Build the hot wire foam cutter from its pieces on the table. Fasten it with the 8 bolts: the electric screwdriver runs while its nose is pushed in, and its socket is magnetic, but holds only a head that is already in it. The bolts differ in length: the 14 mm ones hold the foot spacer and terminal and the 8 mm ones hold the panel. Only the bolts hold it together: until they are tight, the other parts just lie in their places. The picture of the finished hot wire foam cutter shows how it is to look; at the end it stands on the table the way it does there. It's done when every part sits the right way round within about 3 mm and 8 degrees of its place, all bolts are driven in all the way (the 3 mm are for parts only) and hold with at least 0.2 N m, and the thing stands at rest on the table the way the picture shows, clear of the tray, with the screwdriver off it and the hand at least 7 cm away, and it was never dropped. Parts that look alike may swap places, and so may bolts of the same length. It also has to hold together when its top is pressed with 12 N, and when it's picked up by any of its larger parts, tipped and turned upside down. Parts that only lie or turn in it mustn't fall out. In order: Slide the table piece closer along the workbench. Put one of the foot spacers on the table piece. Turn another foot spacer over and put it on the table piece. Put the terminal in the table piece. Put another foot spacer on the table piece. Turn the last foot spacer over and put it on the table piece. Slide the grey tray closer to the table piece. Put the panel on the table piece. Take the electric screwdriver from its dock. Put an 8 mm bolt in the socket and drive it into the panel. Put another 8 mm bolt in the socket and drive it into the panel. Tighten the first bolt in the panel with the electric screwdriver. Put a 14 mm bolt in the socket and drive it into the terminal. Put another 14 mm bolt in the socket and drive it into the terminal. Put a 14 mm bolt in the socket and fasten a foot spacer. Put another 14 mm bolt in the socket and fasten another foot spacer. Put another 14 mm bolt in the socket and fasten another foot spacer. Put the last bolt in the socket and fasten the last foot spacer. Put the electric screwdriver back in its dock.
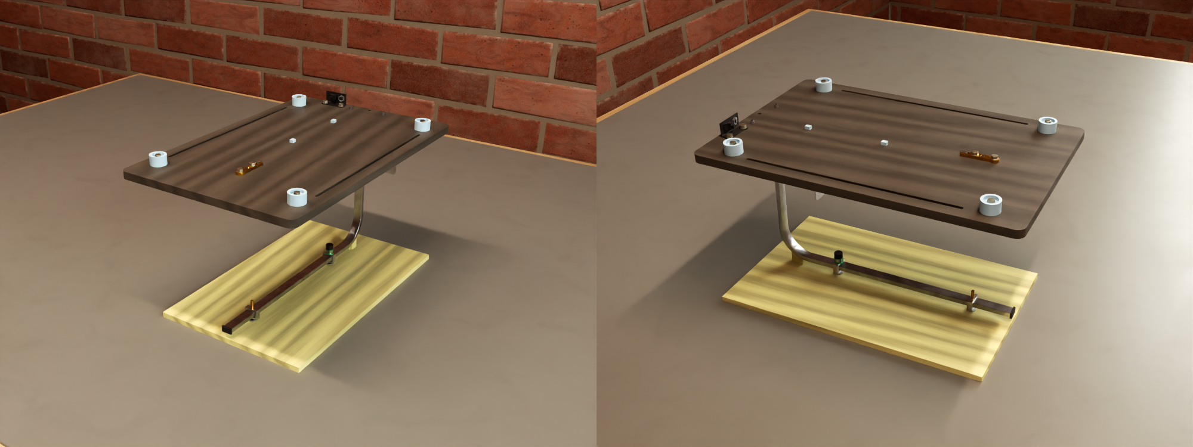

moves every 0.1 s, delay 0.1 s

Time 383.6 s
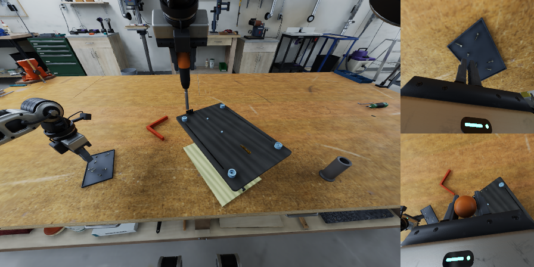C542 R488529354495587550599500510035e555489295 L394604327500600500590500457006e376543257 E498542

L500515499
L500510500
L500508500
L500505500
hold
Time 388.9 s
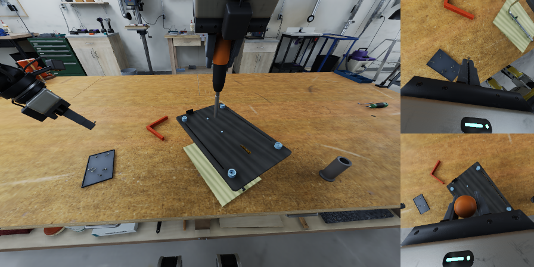C542 R510521330495587550599500510035e581483284 L421562328539589524577483438001e373536251 E498542

Re499498498 L552495500510506489500
L554497500511505489500
L555498499511505489500
R500500500 L555498499512505489500
L555498500512504489500
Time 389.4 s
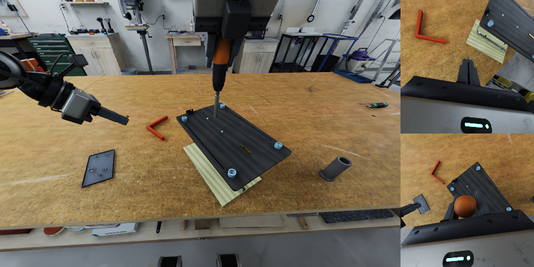C542 R510521330495587550599500510035e581483283 L449558328558574535566482427001e374537254 E498542

L554498500512504490500
L554497500512504490500
L553498500512504490500
L553499500512503490500
L552503499513503490500
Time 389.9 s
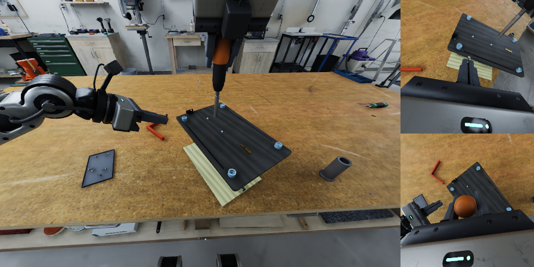C542 R510521331495587550599500510035e581483283 L478557328573553544557488419001e380545264 E498542

L551506499513503490500
L549510498512502491500
L545511499511501492500
L535509499509501493500
L523507499506501495500
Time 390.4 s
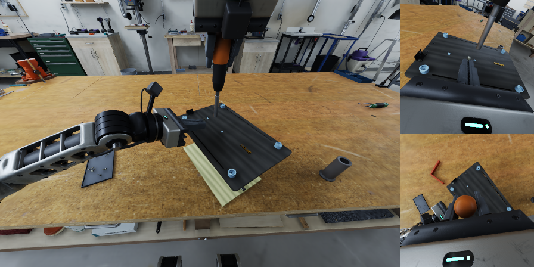C542 R510521331495587550599500510035e581483283 L505560327582529549552497415001e394562275 E498542

L511504500504500498500e509510501
hold
hold
hold
hold
hold
